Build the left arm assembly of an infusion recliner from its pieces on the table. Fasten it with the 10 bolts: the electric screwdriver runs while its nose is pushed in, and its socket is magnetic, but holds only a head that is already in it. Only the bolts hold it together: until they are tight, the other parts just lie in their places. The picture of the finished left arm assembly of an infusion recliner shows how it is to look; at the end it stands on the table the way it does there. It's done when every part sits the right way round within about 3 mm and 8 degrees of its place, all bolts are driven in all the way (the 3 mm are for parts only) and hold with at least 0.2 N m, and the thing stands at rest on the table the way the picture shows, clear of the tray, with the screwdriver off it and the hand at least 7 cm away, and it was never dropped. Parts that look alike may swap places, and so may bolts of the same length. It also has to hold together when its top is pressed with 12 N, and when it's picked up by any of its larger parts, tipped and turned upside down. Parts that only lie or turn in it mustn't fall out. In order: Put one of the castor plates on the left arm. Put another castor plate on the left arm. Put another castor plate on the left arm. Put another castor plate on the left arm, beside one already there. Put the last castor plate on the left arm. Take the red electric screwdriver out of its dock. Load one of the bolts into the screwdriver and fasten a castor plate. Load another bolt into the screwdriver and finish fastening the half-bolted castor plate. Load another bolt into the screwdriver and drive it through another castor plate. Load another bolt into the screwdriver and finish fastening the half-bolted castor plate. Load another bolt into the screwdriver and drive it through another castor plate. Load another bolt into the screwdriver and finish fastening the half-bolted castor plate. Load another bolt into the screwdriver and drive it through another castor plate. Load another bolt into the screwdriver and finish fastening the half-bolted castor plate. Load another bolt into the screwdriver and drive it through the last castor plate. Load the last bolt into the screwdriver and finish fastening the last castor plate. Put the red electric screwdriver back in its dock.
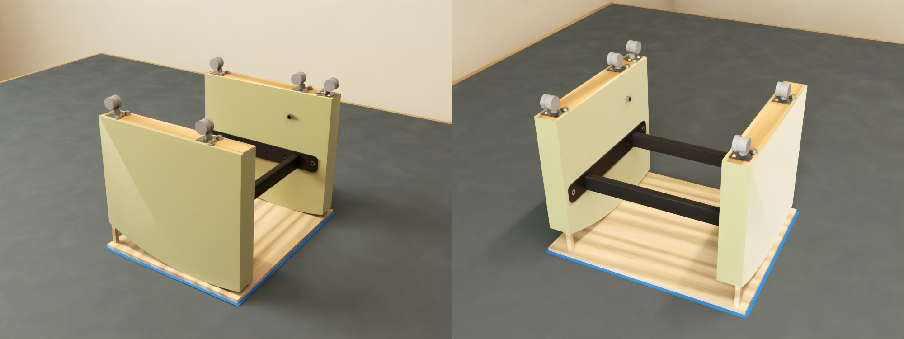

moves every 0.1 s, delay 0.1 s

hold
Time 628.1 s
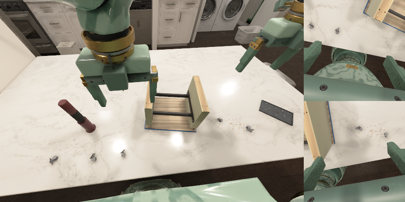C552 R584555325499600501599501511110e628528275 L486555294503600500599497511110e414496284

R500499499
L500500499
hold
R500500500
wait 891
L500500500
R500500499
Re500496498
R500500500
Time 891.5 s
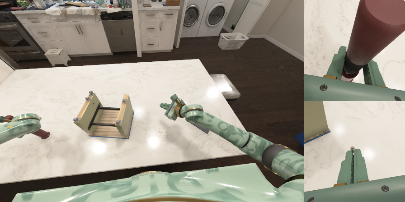C553 R513634345439554558552472581002e603598267 L328638314426562525531499595029e368563242

R499497499 L501464499
R500498499 L501459499
L505458500
L513461503
L524466505
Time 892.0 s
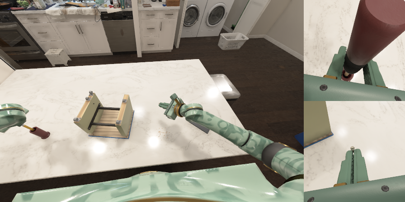C552 R512633346437553557551473581002e603598268 L329618313426562525531498595029e364553236

L534472506
L540476508
L545478509e503503515
L546478510
L546478510
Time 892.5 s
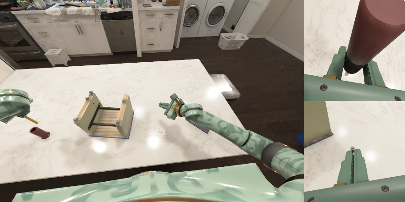C552 R512633346437553557551473581002e603598268 L348604317426562525531498595029e364552239

L547479509500501500500
L547479509500502499500
L548479510500505498500
L549479511500509496500
L549480511500513494500
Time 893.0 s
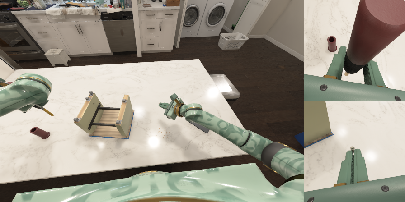C552 R512633346437553557551473581002e603598268 L373592322428563528535498594029e368557251

L548480511501517493500
L550480511501520492500
L550481511501520492500
L550484511502520493500
L551490511502520493500
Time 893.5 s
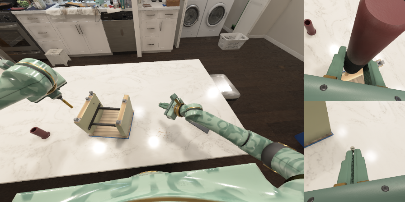C552 R512633346437553557551473581002e603598268 L400582328449571549562491578029e372557260

L552497511503521493500
L554503511504521494500
L555507511505521494500
L556509511505521494500
L556510511506522494500
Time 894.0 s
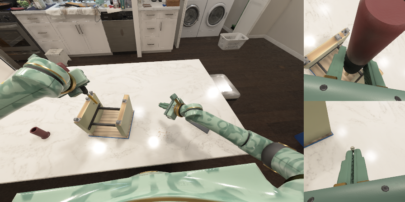C552 R512633346437553557551473581002e603598268 L428581335480572567585479548029e378564267

L556510510507522495500e515519508
L556509509508521495500
L556509509508521495500
L555509509509521495500
L555508508510520495500e516516505
